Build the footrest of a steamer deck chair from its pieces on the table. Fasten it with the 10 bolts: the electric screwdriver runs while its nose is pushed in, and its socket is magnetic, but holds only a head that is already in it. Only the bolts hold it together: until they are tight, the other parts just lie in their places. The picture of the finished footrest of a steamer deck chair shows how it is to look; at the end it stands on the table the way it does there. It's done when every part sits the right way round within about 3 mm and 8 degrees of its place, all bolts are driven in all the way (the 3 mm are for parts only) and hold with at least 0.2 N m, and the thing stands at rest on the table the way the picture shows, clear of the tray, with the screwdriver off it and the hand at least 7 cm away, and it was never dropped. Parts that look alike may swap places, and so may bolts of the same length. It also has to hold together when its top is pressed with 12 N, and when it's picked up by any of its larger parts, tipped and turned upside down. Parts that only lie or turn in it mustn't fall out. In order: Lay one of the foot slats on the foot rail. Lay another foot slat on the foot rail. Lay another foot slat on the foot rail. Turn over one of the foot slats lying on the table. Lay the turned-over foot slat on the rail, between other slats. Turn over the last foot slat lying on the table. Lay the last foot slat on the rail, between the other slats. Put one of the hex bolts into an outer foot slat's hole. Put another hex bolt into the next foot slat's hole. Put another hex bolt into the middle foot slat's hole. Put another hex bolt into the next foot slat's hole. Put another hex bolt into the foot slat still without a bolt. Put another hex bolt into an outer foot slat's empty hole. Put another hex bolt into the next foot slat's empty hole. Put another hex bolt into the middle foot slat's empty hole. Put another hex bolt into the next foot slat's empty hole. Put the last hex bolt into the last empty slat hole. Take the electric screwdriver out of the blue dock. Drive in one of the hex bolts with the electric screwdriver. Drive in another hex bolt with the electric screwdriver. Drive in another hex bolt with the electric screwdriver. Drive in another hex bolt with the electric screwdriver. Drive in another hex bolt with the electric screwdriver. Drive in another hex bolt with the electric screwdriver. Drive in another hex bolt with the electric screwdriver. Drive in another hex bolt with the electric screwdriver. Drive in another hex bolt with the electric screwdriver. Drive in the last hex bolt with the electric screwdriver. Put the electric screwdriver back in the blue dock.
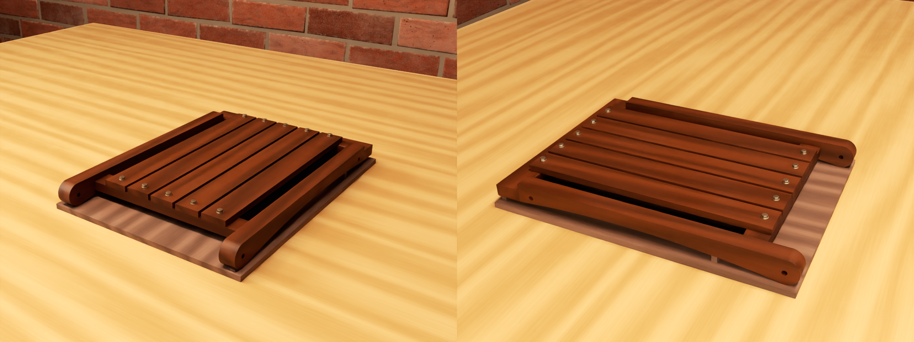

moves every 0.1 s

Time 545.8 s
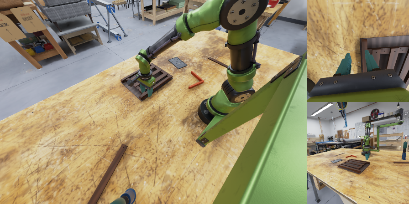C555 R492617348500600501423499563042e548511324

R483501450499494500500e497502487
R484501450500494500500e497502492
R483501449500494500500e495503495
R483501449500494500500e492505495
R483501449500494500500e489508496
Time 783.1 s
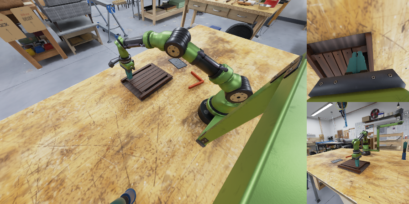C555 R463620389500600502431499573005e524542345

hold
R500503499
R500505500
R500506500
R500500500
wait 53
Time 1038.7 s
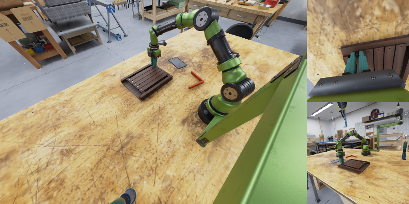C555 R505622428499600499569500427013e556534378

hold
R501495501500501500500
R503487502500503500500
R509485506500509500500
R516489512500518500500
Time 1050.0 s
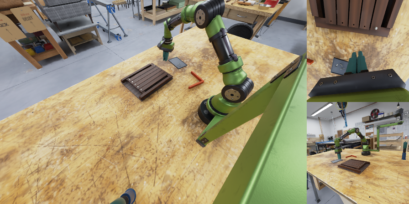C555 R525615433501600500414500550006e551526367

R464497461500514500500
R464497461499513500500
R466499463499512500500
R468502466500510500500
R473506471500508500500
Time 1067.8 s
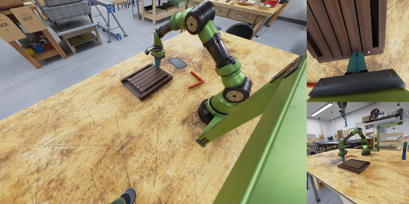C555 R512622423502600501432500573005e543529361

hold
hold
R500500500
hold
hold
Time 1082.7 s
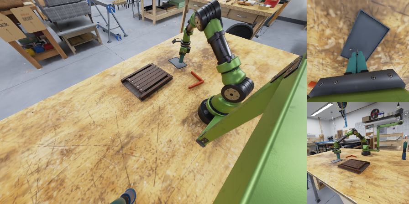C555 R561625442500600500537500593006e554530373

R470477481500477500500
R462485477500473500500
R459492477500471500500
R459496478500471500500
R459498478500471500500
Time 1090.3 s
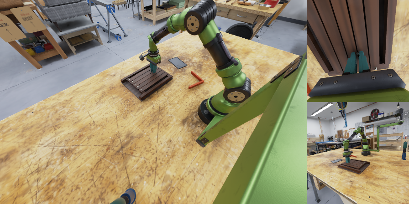C555 R504623410500600500432500573012e540526354

hold
hold
R500501500
hold
hold
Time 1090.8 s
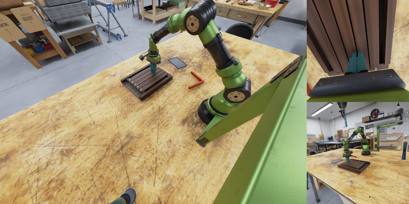C555 R503623410500600500432500573005e540526354

hold
hold
hold
hold
hold
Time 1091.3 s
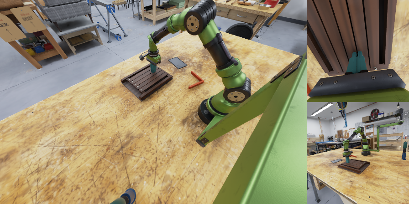C555 R503623410500600500432500573005e540526354

hold
hold
hold
hold
hold
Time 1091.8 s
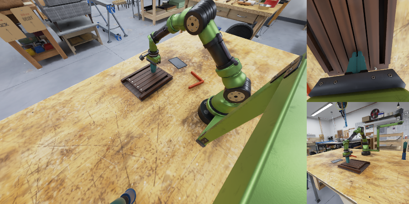C555 R503623410500600500432500573005e540526354

hold
hold
hold
hold
hold
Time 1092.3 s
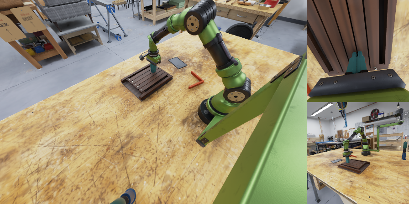C555 R503623410500600500432500573005e540526354

hold
hold
hold
hold
hold
hold
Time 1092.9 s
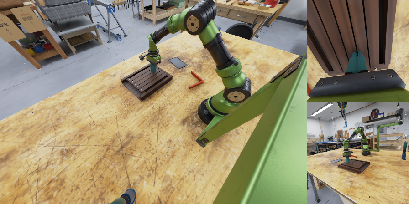C555 R503623410500600500432500573005e540526354

hold
hold
hold
hold
hold
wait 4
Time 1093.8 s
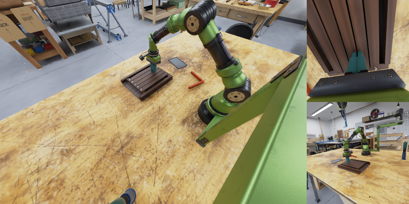C555 R503623410500600500432500573005e540526354

hold
hold
hold
hold
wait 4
R501500501
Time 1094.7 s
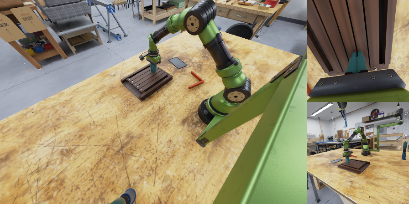C555 R503623410500600500432500573005e540526354

R502499503
R505497505
R508496507
R510494509
R511493511
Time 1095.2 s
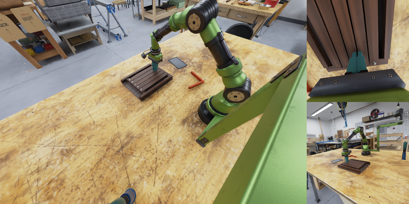C555 R507622413500600500432500573005e542526356

R511492512
R511492511
R511493509
R511494507
R512497504
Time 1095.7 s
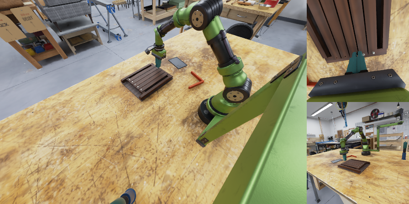C555 R513618418500600500432500573005e545524358

R514500501
R512502500
R507503499
R503503499
hold
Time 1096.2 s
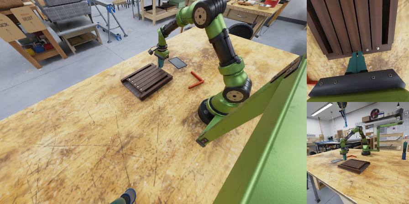C555 R517619418500600500432500573005e547523358

hold
hold
hold
hold
hold
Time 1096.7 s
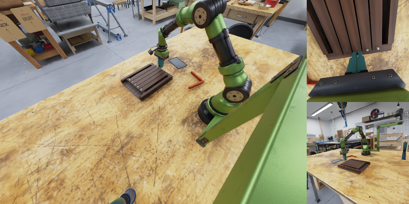C555 R517619418500600500432500573005e547523358

hold
hold
hold
hold
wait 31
R501502500
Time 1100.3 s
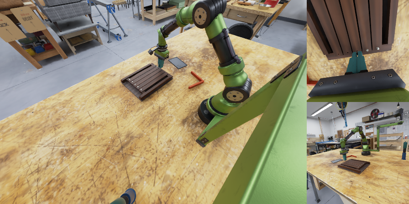C555 R517619418500600500432500573005e547523358

R501503500
hold
R500502500
R500502499
hold
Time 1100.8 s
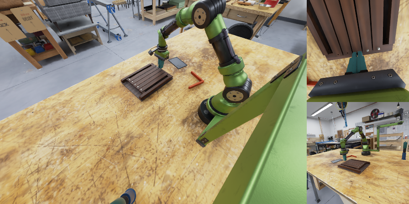C555 R518620418500600500432500573005e547523358

hold
R500500501
hold
R501500500
hold
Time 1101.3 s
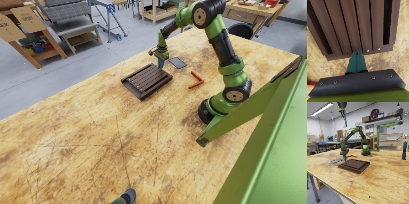C555 R518620418500600500432500573005e547523358

hold
R500502500
R500503500
R500504501
R500504501
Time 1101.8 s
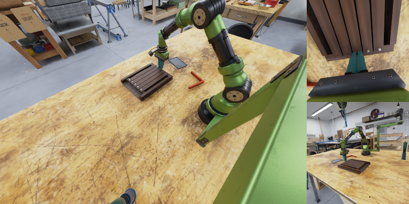C555 R518621418500600500432500573005e546523358

hold
hold
R500500500
hold
hold
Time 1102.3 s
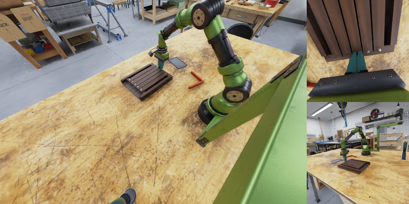C555 R518622418500600500432500573005e546524358

hold
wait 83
R500500500500500500514
R500500500500500500508
hold
hold
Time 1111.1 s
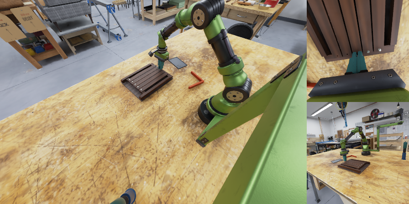C555 R518622418500600500432500573005e546524358

hold
hold
R501497501
R502490502
R509485504500501500500
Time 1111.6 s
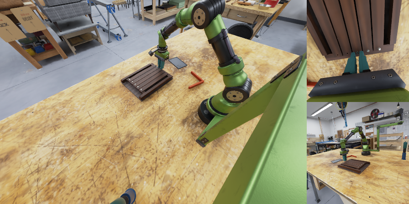C555 R518620418500600500432500573013e547523358

R521487509500503500500
R534492513500505500503
R541497517500507500500
R545501519500508500500
R546502519500508500494
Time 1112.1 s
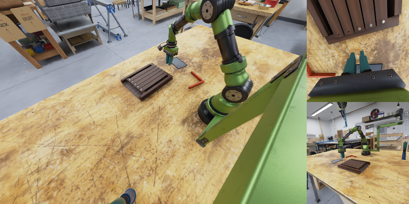C555 R536617425500600500439500579016e554520361

R545503519500508500500
R543505520500509500500
R540508519500508500504
R535511517500506500500
R527514512500504499500
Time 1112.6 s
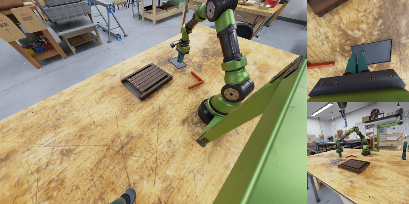C555 R558620435500600500451500587009e561522369

R517517508501503499500
R509518504501502500500
R504515501500501500500
R501510499
hold
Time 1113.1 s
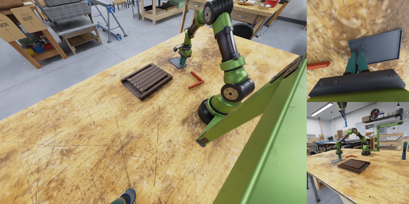C555 R563628437500600500454500589010e561526373

hold
hold
hold
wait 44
R499502500500501500500
R499505500
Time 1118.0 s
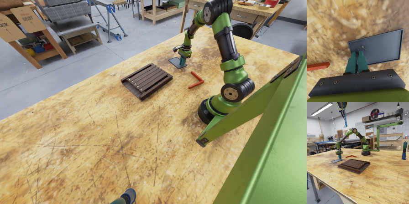C555 R562629437500600500455500589010e561526373

R499506500500501500500
R500505500
R500503500
hold
hold
R500500500500500500497
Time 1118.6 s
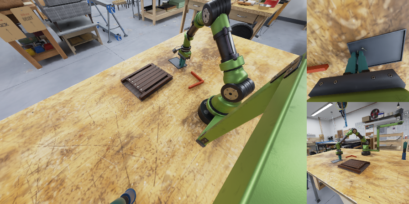C555 R562630437500600500455500589010e561527374

hold
hold
hold
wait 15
R499496500
R499488500
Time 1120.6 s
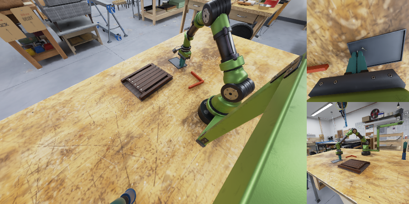C555 R562630437500600500455500589006e561527374

R496479497500499500500
R489472492500496500500
R478471486500493500500
R466477480500492500500
R459485475500490500500
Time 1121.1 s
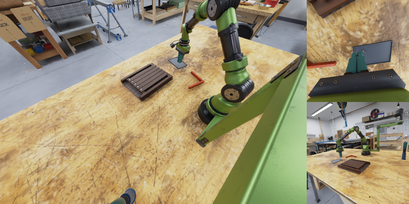C555 R553617431500600500448500585006e560519365

R456491473499489500500
R455495472499489500500
R454497472500489500500
R454498472500488500500
R455499472500489500500
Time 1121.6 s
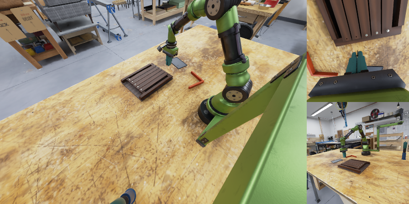C555 R531614418500600500433500574006e554516355

R458501474500490500500
R461504477500492500500
R468509481499494500500
R477514486499495501500
R486516491
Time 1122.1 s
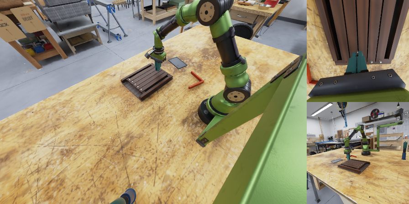C555 R510618406500600500422501562006e547519351

R494514496
R498511499
R500507500
hold
R501501500
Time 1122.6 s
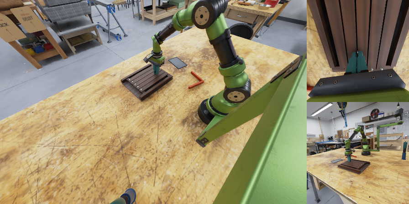C555 R509622405500600499421500562006e545521352

hold
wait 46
R500501500
hold
R500501499501500500506
hold
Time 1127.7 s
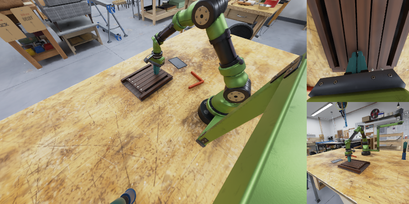C555 R509623404500600500421500562006e545521352

R500500500
hold
R500500501500501500500
R500501500500508500500
R499502499500515500488
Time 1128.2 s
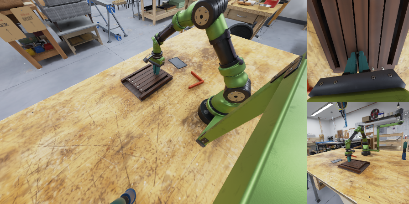C555 R509623404500600500426500568012e544521351

R499502499500512499500
hold
R500500499
hold
R500500500
hold
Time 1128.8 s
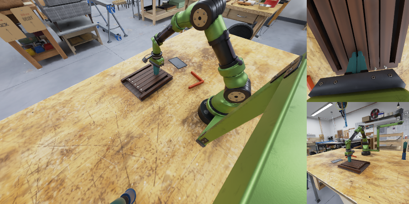C555 R509624404501600500432500573005e543521351

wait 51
R501500501
R502499502
R505498504
R508497507
R510495509
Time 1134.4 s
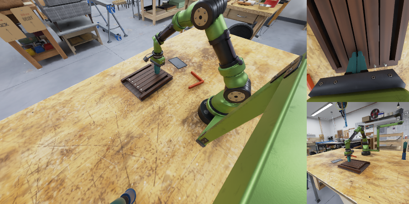C555 R511623406501600500432500573005e544521351

R511494511
R511493512
R511493511
R511493509
R511494507
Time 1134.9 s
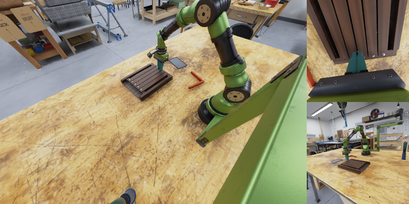C555 R516620411501600500432500573005e547520354

R512496505501500501500
R513499503502500501500
R511502500503500501500
R508503499
R505503499501500500500
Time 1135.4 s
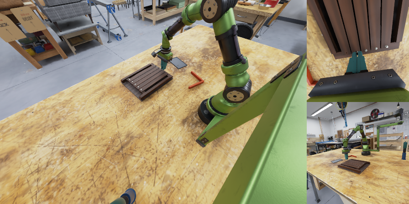C555 R522619413499600504432497573005e551517353

hold
hold
hold
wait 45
R500501499499500499500
R500501498498500498500
